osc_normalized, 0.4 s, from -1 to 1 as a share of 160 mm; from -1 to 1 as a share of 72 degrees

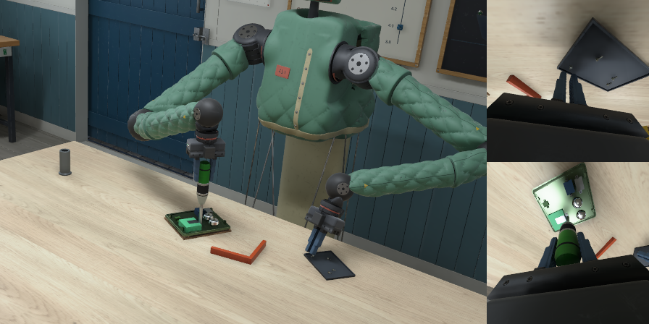R 688 28 189, 0 0 -100, -82 57 0, 36. L 589 381 32, 41 -11 -91, 26 96 0, 8. Base. Camera 2083 1066 898, -79 -51 -35, -57 82 9

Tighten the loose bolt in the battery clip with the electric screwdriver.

[-0.003, -0.004, 0.018, 0.000, 0.000, 0.000, 0.52, 0.000, 0.000, 0.000, 0.000, 0.000, 0.000, 0.84, 0.000, 0.000, 0.000]
